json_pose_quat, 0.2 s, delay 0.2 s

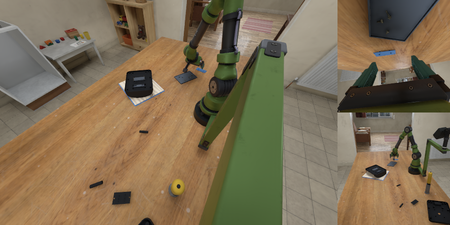R 221 -335 72, -4 -70 -71, 100 -4 -1, 93. Camera 16 436 537, 29 -51 -81, -87 -49 0
{"arm": {"position": [0.221, -0.335, 0.072], "rotation": [0.259, 0.666, 0.641, -0.279], "gripper": 0.093}}

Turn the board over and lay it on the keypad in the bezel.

{"arm": {"position": [0.189, -0.373, 0.060], "rotation": [0.254, 0.691, 0.613, -0.287]}}
